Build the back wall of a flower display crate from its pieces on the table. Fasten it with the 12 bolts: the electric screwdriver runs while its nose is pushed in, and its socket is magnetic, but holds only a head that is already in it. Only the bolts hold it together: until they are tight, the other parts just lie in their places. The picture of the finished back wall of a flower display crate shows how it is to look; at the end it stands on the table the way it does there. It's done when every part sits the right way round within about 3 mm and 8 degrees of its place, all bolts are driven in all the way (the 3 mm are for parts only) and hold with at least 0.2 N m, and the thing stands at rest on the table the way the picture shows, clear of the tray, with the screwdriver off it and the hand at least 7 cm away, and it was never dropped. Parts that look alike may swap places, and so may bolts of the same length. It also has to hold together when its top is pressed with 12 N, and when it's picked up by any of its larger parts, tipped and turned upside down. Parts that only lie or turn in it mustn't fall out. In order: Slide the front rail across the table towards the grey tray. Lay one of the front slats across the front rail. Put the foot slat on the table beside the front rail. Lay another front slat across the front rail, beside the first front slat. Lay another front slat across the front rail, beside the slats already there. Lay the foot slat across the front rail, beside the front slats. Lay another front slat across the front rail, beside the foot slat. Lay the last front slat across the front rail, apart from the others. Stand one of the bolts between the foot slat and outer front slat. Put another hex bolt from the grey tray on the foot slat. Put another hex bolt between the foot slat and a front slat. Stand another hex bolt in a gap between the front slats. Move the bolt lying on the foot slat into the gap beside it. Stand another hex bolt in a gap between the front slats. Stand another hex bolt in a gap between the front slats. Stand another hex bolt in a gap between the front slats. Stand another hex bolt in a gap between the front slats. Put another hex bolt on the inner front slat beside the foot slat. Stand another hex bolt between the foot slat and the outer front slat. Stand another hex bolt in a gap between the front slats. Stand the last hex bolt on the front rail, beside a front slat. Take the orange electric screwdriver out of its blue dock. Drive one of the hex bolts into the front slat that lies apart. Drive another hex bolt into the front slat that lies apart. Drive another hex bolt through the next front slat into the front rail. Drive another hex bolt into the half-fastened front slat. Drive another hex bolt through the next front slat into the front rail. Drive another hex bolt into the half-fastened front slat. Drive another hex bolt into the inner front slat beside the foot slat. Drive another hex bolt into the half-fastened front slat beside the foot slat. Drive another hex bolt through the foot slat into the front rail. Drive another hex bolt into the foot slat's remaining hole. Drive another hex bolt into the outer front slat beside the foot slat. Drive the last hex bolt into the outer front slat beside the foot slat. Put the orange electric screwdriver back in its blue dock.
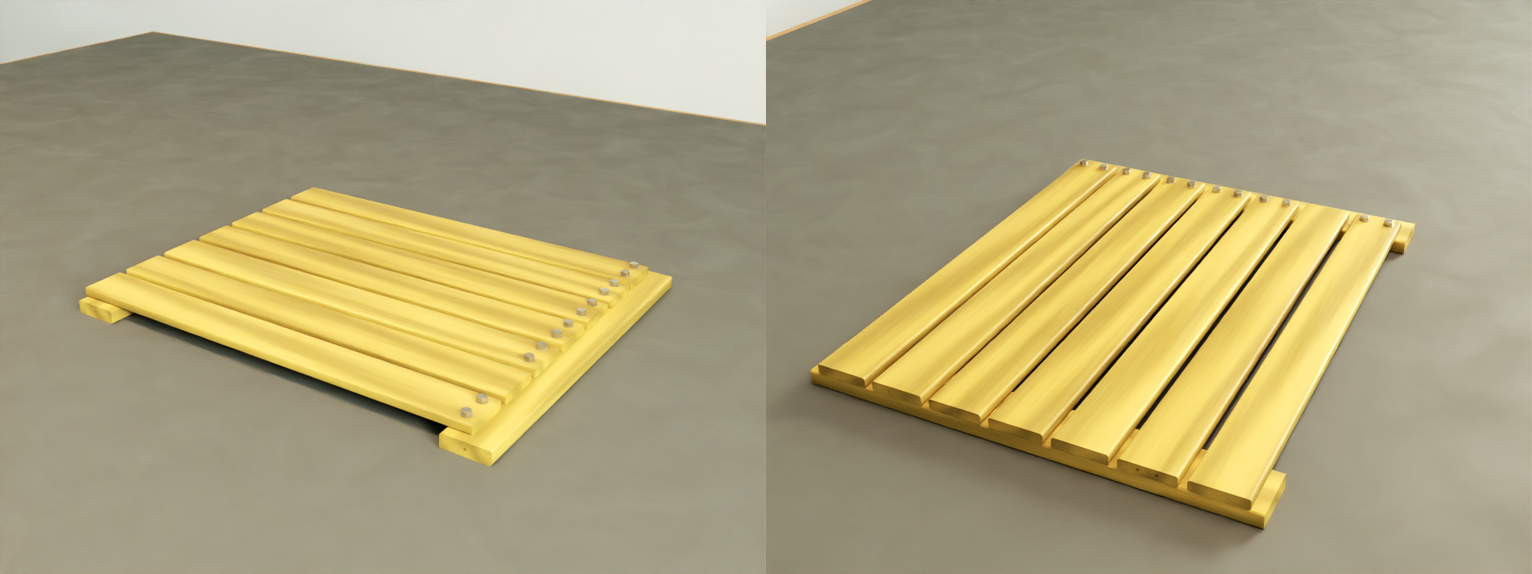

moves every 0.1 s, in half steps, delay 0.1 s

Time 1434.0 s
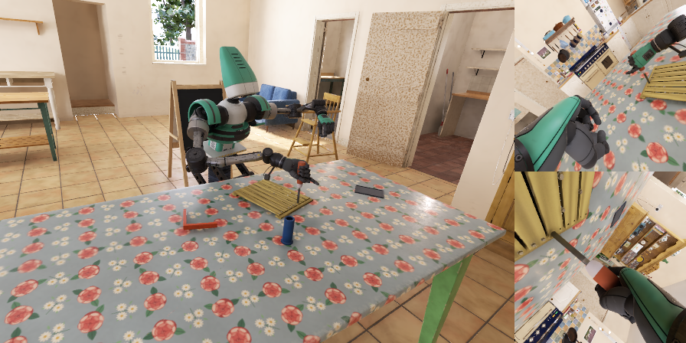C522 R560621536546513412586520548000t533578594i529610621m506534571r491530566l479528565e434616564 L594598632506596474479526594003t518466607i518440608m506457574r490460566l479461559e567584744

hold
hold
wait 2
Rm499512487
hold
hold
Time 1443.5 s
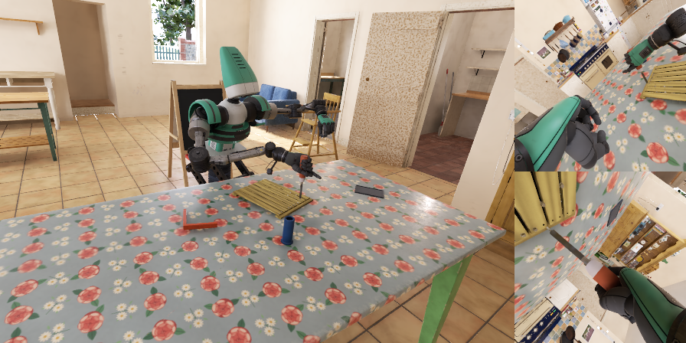C522 R562614539545512412586521547000t533578594i529610621m505534571r491530566l479529565e438615564 L594598631506596475479526594003t518466607i518440608m506457574r490460566l479461559e567584744

R498500502502500502500
hold
R500498500
hold
hold
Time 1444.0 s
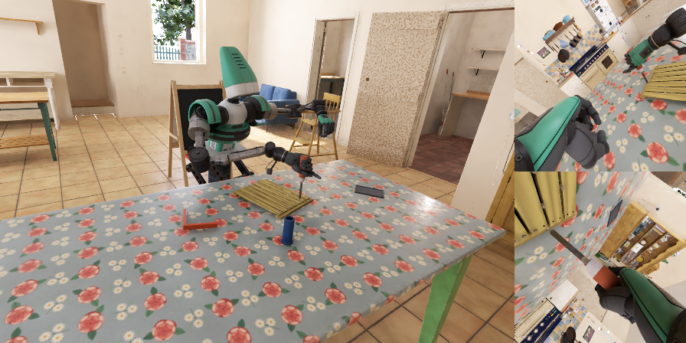C522 R562614540545513412586521547000t533578595i529610621m505534571r491530566l479529565e438614564 L594598631506596475479526594003t518466607i518440608m506457574r490460566l479461559e567584744

Rt500500499
Rm500511487
hold
Rl498512480
hold
hold
hold
Rr498513486
hold
Rl499512480
hold
hold
Rr498513487
Rt500501500
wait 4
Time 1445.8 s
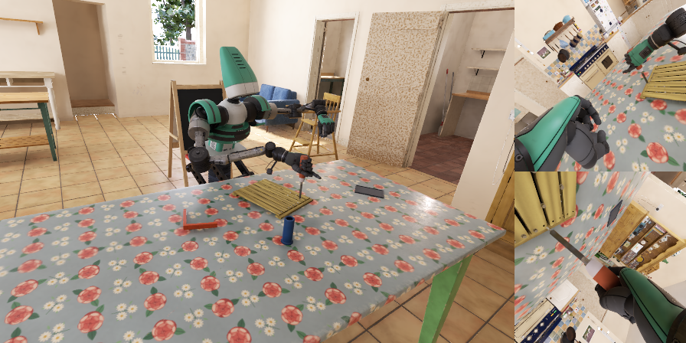C522 R562614540545513412586521547000t533578595i529610621m506534570r491530566l479528565e438614564 L594598631506596475479526594003t518466607i518440608m506457574r490460566l479461559e567584744

Rr499513487
R500502500
R500506500
R500508500t499500500l499512480
R500506500m499512488
R500506500
R500504500r498513487
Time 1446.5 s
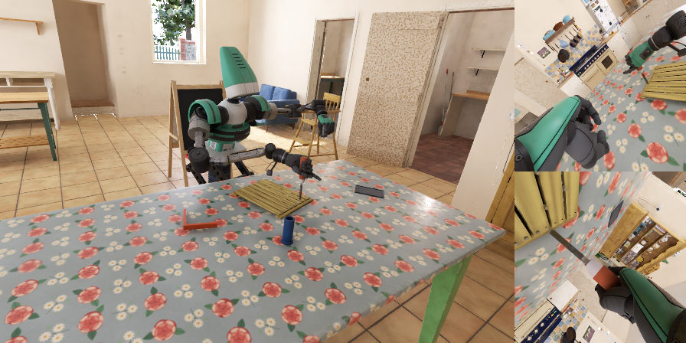C522 R562616539545513412586521547000t532578595i529610621m506534570r491530566l479528565e438615564 L594598631506596475479526594003t518466607i518440608m506457574r490460566l479461559e567584744

R498502500t500500499
R498500500
hold
Rt501500500
Rm500512487l500512480
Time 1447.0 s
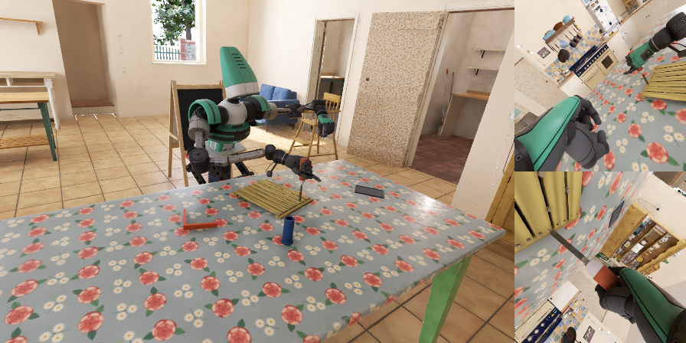C522 R562617539545513412586521547000t532578594i529610621m505534571r491530566l479528565e438616564 L594598631506596475479526594003t518466607i518440608m506457574r490460566l479461559e567584744

hold
Rt500501500
Rr498513488l499512480
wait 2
R500500500
R500502500r498513487
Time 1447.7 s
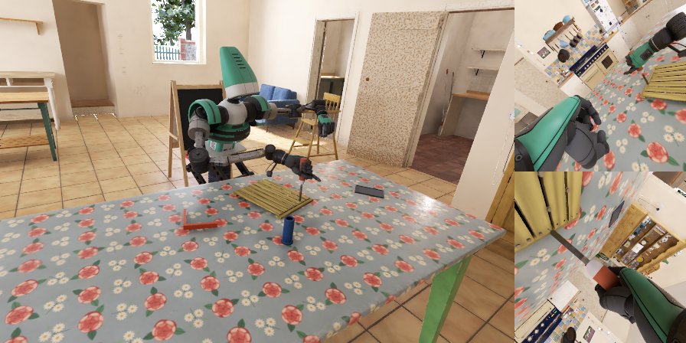C522 R562617539545513412586521547000t533578595i529610621m506534571r491530566l479529565e438616564 L594598631506596475479526594003t518466607i518440608m506457574r490460566l479461559e567584744

R500506502
R498508502
R498510502
R498514502
R500514500
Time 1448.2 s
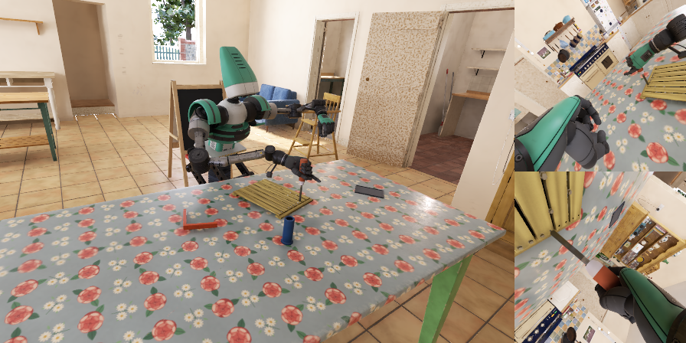C522 R562619539545513412586521547000t533578595i529610621m506534571r491530566l479529565e438616565 L594598632506596474479526594003t518466607i518440608m506457574r490460566l479461559e567584744

R500514500t499500499
R500512500
R500512500
hold
Rr499513487l499512481
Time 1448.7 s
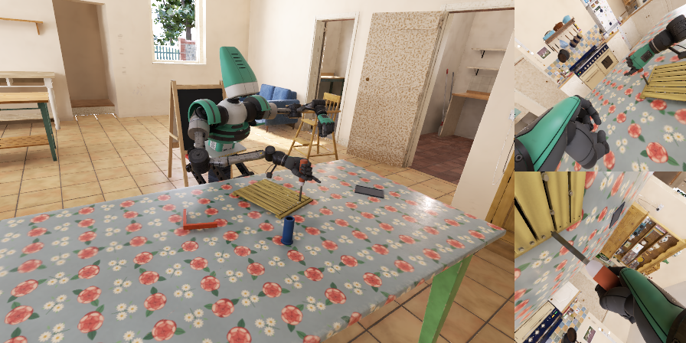C522 R562619539545513412586520547000t532578594i529610621m505534571r491530566l479529565e438616565 L594598632506596474479526594003t518466607i518440608m506457574r490460566l479461559e567584744

Rt500501500
Rt501501500
hold
hold
hold
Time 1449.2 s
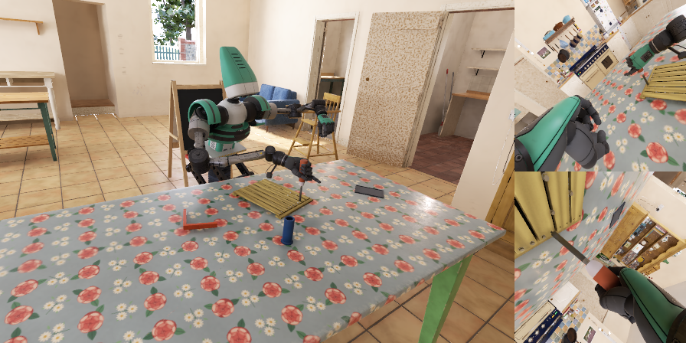C522 R562619539545513412586521547000t533578595i529610621m505534571r491530566l479529566e438616565 L594598632506596474479526594003t518466607i518440608m506457574r490460566l479461559e567584744

Rl498512480
R498512500
Rr498513487
hold
hold
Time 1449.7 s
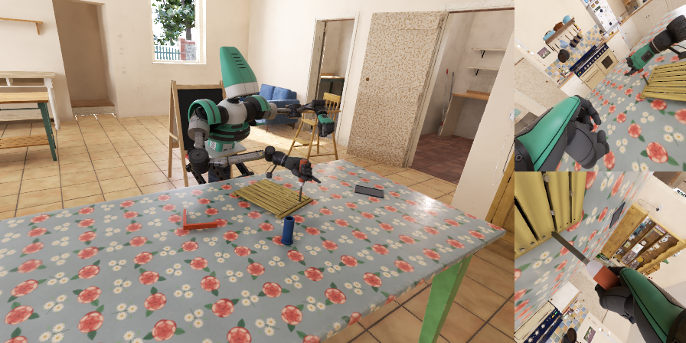C522 R562619539545513412586520547000t533578595i529610621m505534571r491530566l478528565e437616565 L594598632506596474479526594003t518466607i518440608m506457574r490460566l479461559e567584744

R500512502l499512481
hold
Rt499500499
hold
hold
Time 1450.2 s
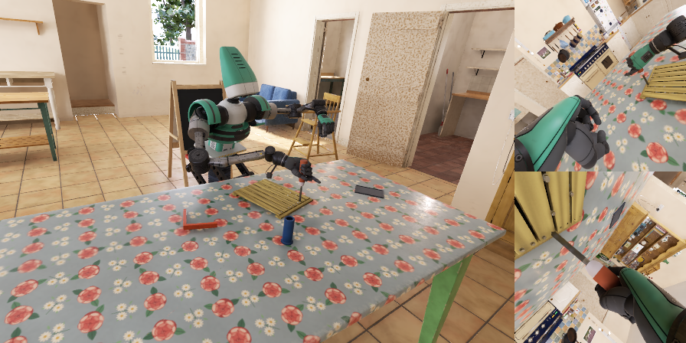C522 R562620539545513412586521547000t533578594i529610621m505534571r491530566l478528565e437617565 L594598632506596474479526594003t518466607i518440608m506457574r490460566l479461559e567584744

R500512502
hold
R500512500l500512480
hold
Rt501501500
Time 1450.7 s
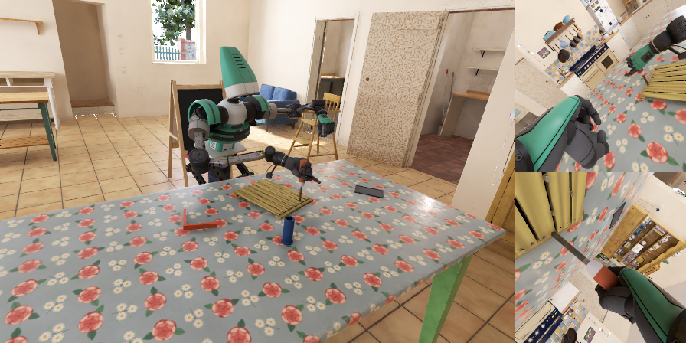C522 R562620539545513412586521547000t532578594i529610621m505534571r491530566l479529565e438617565 L594598632506596474479526594003t518466607i518440608m506457574r490460566l479461559e567584744

hold
R498512500
Rr499513487
R500512500
hold
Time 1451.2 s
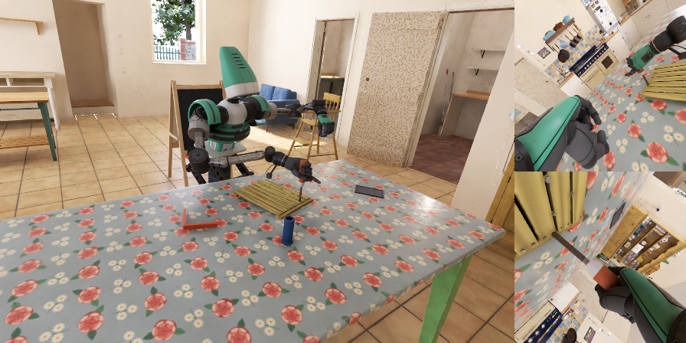C522 R562620539545513412586521547000t533578595i529610621m505534570r491530566l479529565e437617565 L594598632506596474479526594003t518466607i518440608m506457574r490460566l479461559e567584744

R500512502
hold
hold
hold
Rt499500499r498513487l499512480
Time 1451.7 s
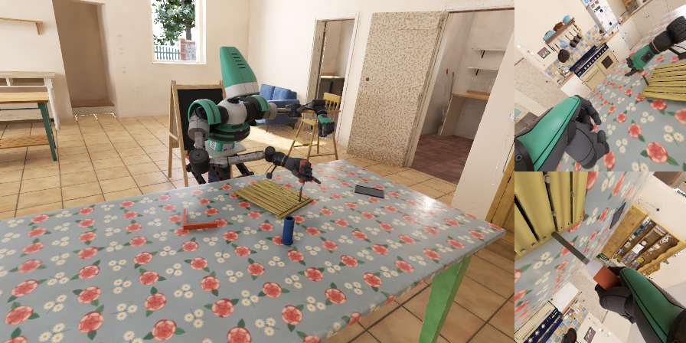C522 R562620539545513412586521547000t533578595i529610621m505534570r491530566l479529565e438617565 L594598632506596474479526594003t518466607i518440608m506457574r490460566l479461559e567584744

hold
R498512500
hold
hold
R500512502
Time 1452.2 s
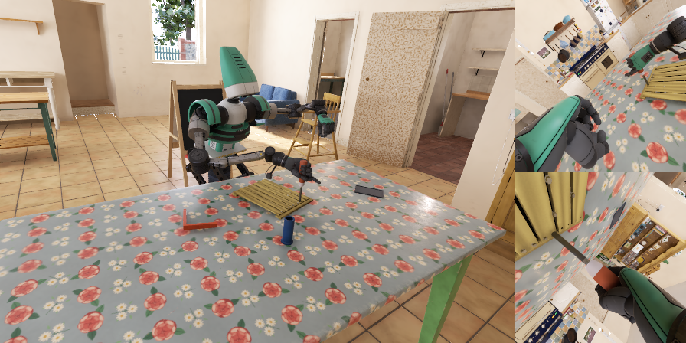C522 R562620539545513412586521547000t532578594i529610621m505534571r491530566l479529565e437617565 L594598632506596474479526594003t518466607i518440608m506457574r490460566l479461559e567584744

hold
Rt501500500
R500512500
hold
hold
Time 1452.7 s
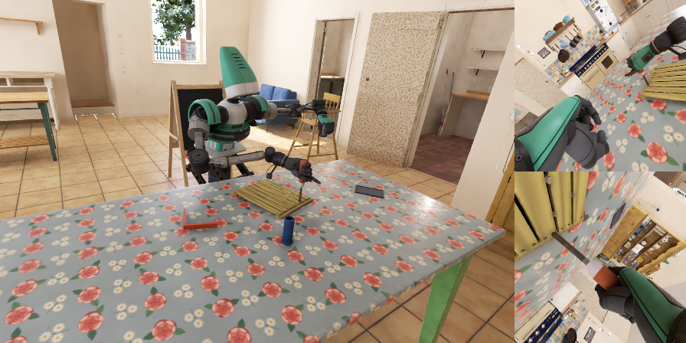C522 R562620539545513412586521547000t533578594i529610621m505534570r491530566l479529565e437617565 L594598632506596474479526594003t518466607i518440608m506457574r490460566l479461559e567584744

Rt500501501
Rm500511487
hold
hold
Rt499501499
hold
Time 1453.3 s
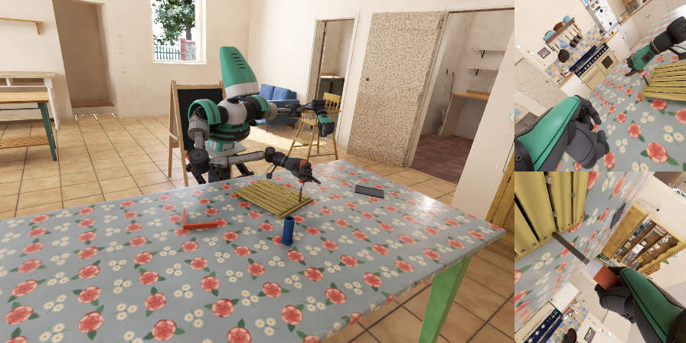C522 R562620539545513412586521547000t533578596i529610621m506534570r491530566l479529565e437617565 L594598632506596474479526594003t518466607i518440608m506457574r490460566l479461559e567584744

Rt499501498
hold
hold
Rt500500499
Rm499511487
Rl498512481
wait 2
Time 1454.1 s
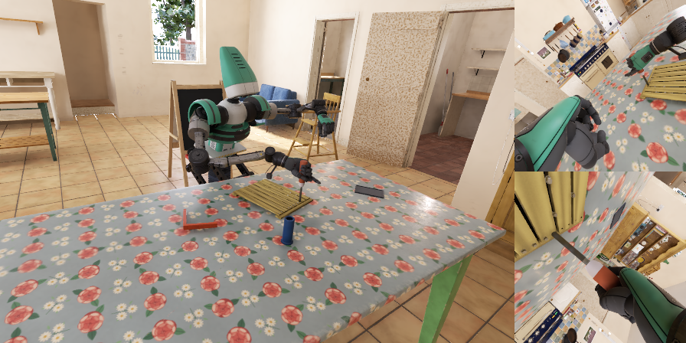C522 R562620539545513412586521547000t532578594i529610621m505534570r491530566l479529565e437617565 L594598632506596474479526594003t518466607i518440608m506457574r490460566l479461559e567584744

Rt501500500
hold
Rl499512480
hold
Rt500501500r499513486
Rm500512487l500512480
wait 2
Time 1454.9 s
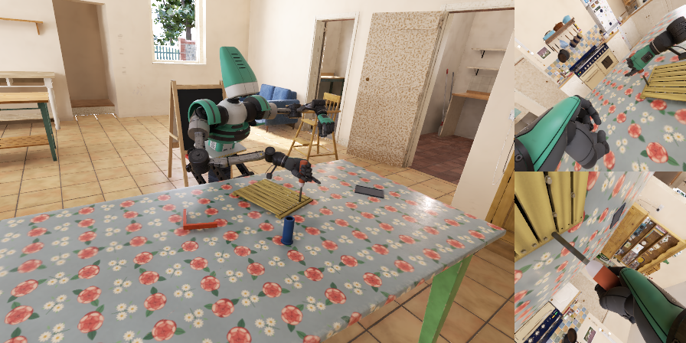C522 R562620539545513412586521547000t533578594i529610621m505534570r491530566l478528565e437617565 L594598632506596474479526594003t518466607i518440608m506457574r490460566l479461559e567584744

hold
Rt499501500
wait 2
Rr498513487
Rt500500499
hold
Rt500500498
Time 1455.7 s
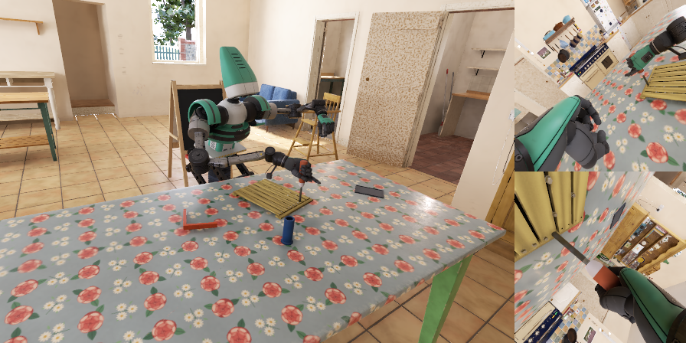C522 R562620539545513412586521547000t532578595i529610621m505534570r491530566l479529565e437617565 L594598632506596474479526594003t518466607i518440608m506457574r490460566l479461559e567584744

hold
Rt500501499
hold
hold
Rr499513487
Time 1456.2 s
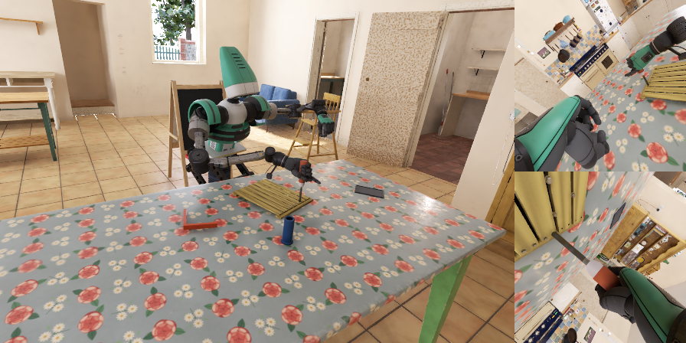C522 R562620539545513412586521547000t532578594i529610621m505534570r491530566l479529565e437617565 L594598632506596474479526594003t518466607i518440608m506457574r490460566l479461559e567584744

hold
Rl499512481
hold
hold
Rt501500500
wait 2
Rm500512488
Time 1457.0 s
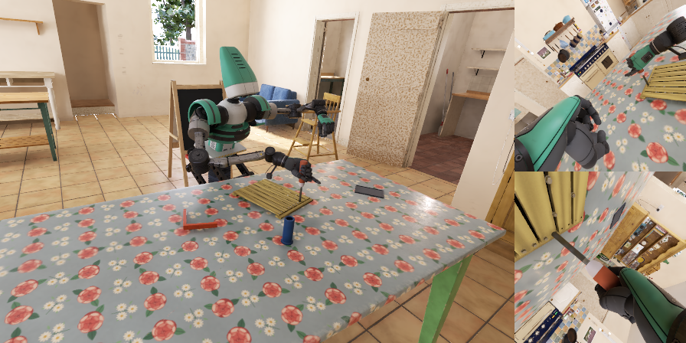C522 R562620539545513412586521547000t533578594i529610621m505534570r491530566l479529565e437617565 L594598632506596474479526594003t518466607i518440608m506457574r490460566l479461559e567584744

Rt499500500
hold
hold
Rt500501500r498513488
hold
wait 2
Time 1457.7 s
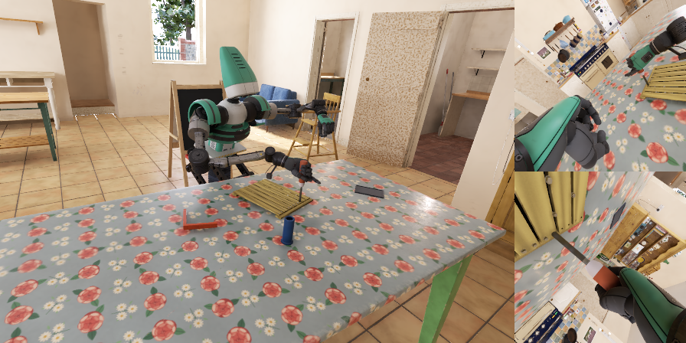C522 R562620539545513412586521547000t533578595i529610621m506534571r491530566l479529565e437617565 L594598632506596474479526594003t518466607i518440608m506457574r490460566l479461559e567584744

hold
Rr498513487
Rm500511487
hold
hold
hold
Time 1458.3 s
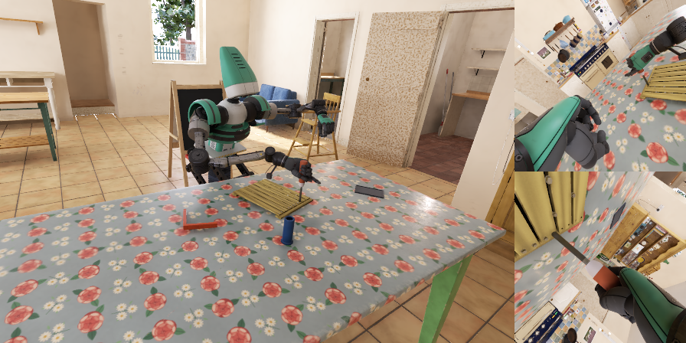C522 R562620539545513412586521547000t533578595i529610621m506534570r491530566l479529565e437617565 L594598632506596474479526594003t518466607i518440608m506457574r490460566l479461559e567584744

hold
Rr499513487
hold
Rt500500499
R500508500
R501504504498500500500
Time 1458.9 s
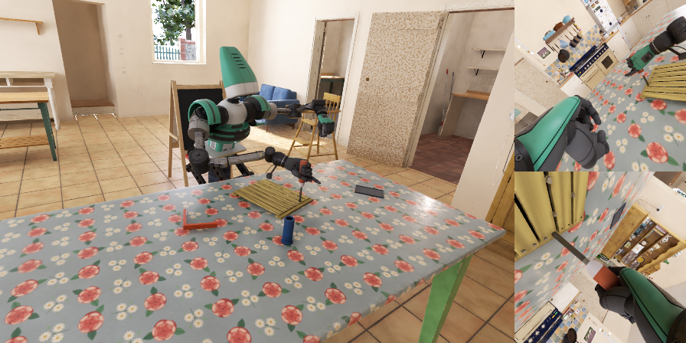C522 R562620539545513412586521547000t533578595i529610621m506534570r491530566l479529565e437617565 L594598632506596474479526594003t518466607i518440608m506457574r490460566l479461559e567584744

R502498508494500501500t500501499
R504494520486500503500l498512480
R509494533477500507500
R513496540471500510500r498513487
R515496544468502511500
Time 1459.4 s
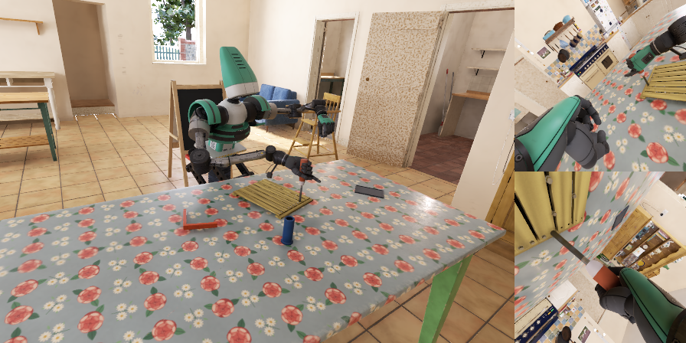C522 R563619543545506411585528545000t533578594i529610621m506534570r491530566l478528565e439617565 L594598631506596475479526594003t518466607i518440608m506457574r490460566l479461559e567584744

R516498546468502511500l499512480
R516500546468500511500
R515498540471500510500
R511496532477500507500
R504488520m499512487
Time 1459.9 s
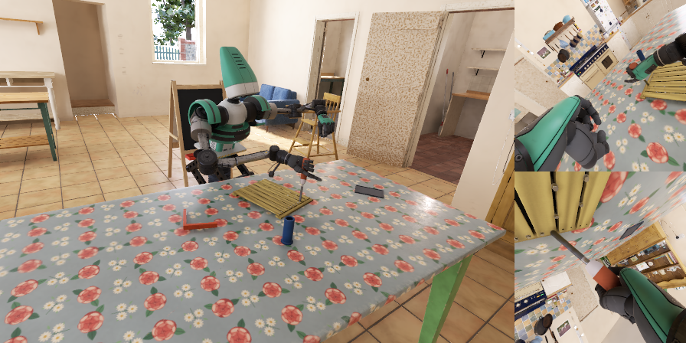C522 R568618554546484412581548534000t533578594i529610621m506534570r491530566l479528565e446619568 L594598631506597475479526594003t518466607i518440608m506457574r490460566l479461559e567584744

R496484503502500500500l499512480
R488480490513500495500
R480484484525500493500t500500501
R476488483531500491500e473490487
R475492481532500489500
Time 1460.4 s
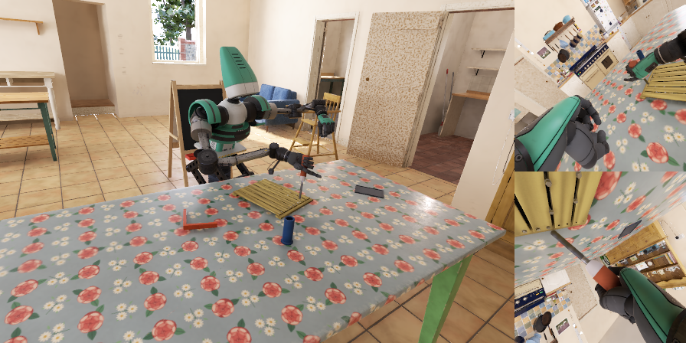C522 R566614555546487412582546535000t533578594i529610621m505534570r491530566l479528565e445618568 L594598631506596474479526594003t518466607i518440608m506457574r490460566l479461559e567584744

R475496479532500489500t500500499
R475504481532500489500
R478504482529500490500
R483504487521500494500
R490502492513500495500l500512480
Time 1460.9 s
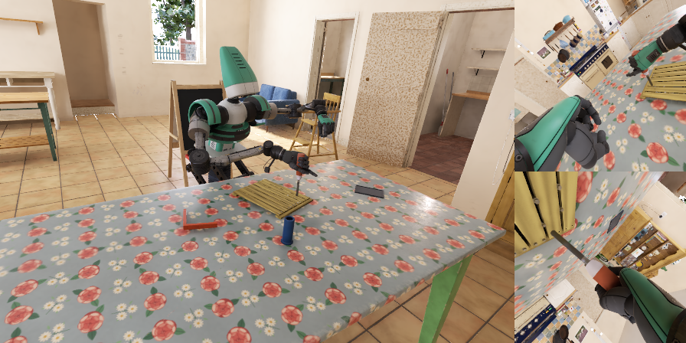C522 R560615550545506411585527545000t533578594i529610621m505534570r491530566l479528565e437618566 L594598631506596474479526594003t518466607i518440608m506457574r490460566l479461559e567584744

hold
hold
Rt500501500l499512480
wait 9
Rr498513486
hold
hold
Rt499500499
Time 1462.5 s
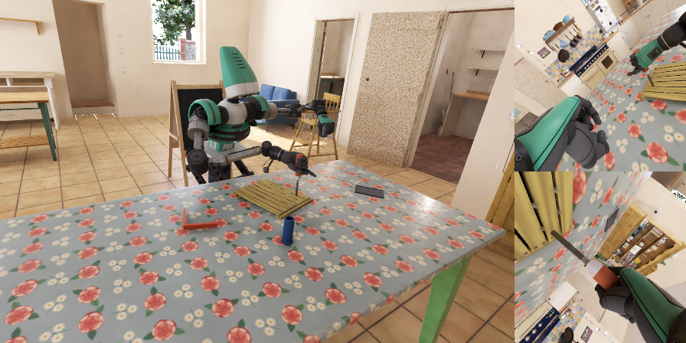C522 R559616548546511412586521547000t532578594i529610621m505534570r491530566l479529565e435618565 L594598631506596475479526594003t518466607i518440608m506457574r490460566l479461559e567584744

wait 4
Rt501500500m500512488
hold
hold
Rr499513487
Rl498512480
hold
Rr498513487
Rt500501500
Rl499512480
hold
hold
R498498500m499511487
R496502499
R491506496
R491510494t499500500
R493512495
R496512499
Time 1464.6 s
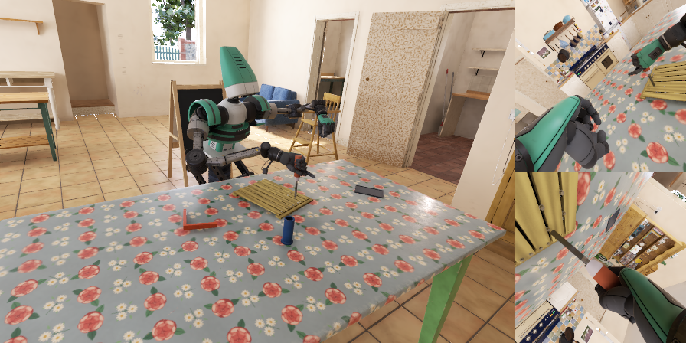C522 R557617548546511412586521547000t533578595i529610621m505534570r491530566l479528565e434618565 L594598631506596474479526594003t518466607i518440608m506457574r490460566l479461559e567584744

R498510500
R500510500
R500512498
R500514498l500512480
R502512502499500504500t501501499
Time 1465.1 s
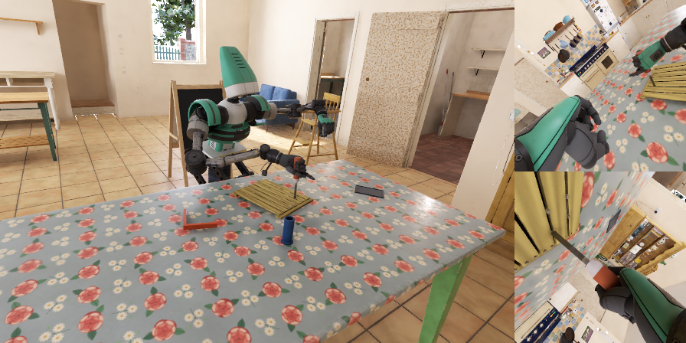C522 R557619547546512412586521547000t532578595i529610621m505534570r491530566l478528565e433619566 L594598632506596474479526594003t518466607i518440608m506457574r490460566l479461559e567584744

R506510507493502508500
R511506512488502511500m500512487
R513506514486500513500
R513506512488500511500t500500499
hold
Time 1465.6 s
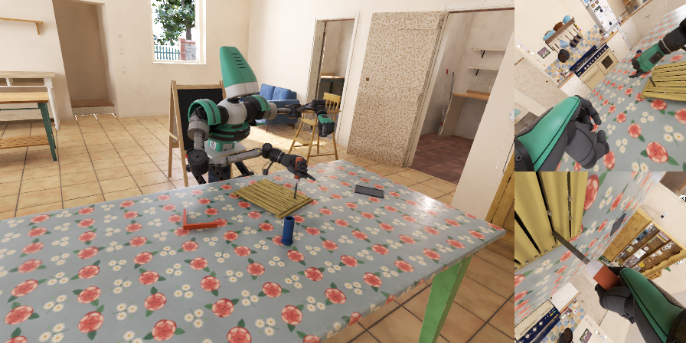C522 R559620549545509411584529545000t533578594i529610621m506534570r491530566l479529565e436618566 L594598632506596474479526594003t518466607i518440608m506457574r490460566l479461559e567584744

hold
R498502500500500500500
R496496499502500500500l499512480
R493486495505500495500
R490478492507500492500t499500500
